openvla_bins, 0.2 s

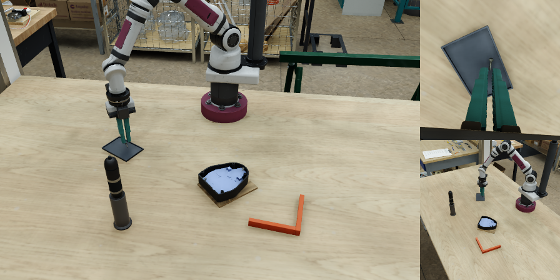R -271 -5 1275, 1 81 59, 91 -26 34, 6. Camera 795, 0 -80 -60

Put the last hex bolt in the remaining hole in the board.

128 130 129 129 128 129 25
